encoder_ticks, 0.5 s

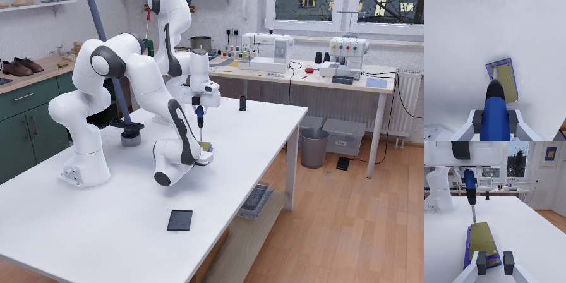R joints -13 34 17 140 90 81 7, 440 -121 862, -1 100 0, 100 1 -1, 20. L joints 37 -10 6 154 4 35 -50, 360 81 953, -1 -3 -100, 100 1 -1, 28. Camera 1158 -1452 1587, -40 82 -42, 90 42 -2
1897,2432,2241,3642,3067,2966,2132,20,2472,1929,2112,3802,2093,2449,1478,28

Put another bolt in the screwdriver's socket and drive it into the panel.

1897,2432,2241,3643,3067,2966,2132,20,2472,1935,2112,3803,2095,2442,1475,0
